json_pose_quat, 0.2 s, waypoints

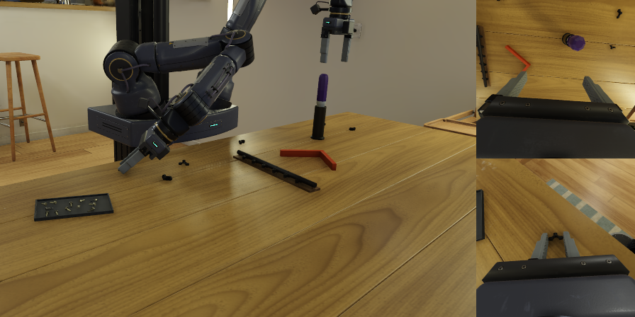R 309 -369 18, -46 -57 -68, -78 63 0, 29. L 474 292 280, -1 -1 -100, 0 100 -1, 110. Base. Camera 1264 -976 397, -65 70 -30, 72 69 5
{"right": {"position": [0.309, -0.369, 0.018], "rotation": [0.363, 0.395, -0.826, 0.174], "gripper": 0.029}, "left": {"position": [0.474, 0.292, 0.280], "rotation": [0.003, 0.001, -1.000, 0.004], "gripper": 0.110}, "base": [0.000, 0.000, 0.000]}

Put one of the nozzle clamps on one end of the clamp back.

{"right": {"position": [0.308, -0.369, 0.015], "gripper": 0.025}, "left": {"rotation": [0.003, 0.001, -1.000, 0.003]}}
